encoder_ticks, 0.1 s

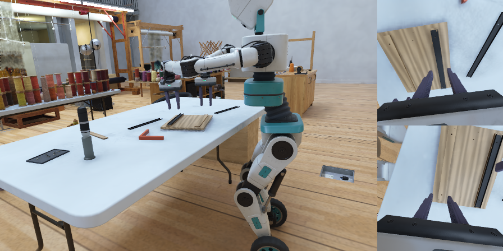R joints 96 41 -103 116 -90 79 -19, 393 -148 107, 0 0 -100, 100 6 0, 46. L joints 82 9 -82 61 -91 79 144, 562 -18 110, 1 -26 -96, 100 6 -1, 46. Torso joints 333. Base. Camera 0 1409 409, 30 -91 -26, -95 -30 -5
3142,2510,872,3369,1025,2949,1836,46,2976,2152,1114,2740,1013,2952,3684,46,333,0,0,2048

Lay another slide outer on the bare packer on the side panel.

3143,2509,872,3370,1024,2949,1837,46,2977,2155,1113,2741,1014,2956,3683,46,333,0,0,2048
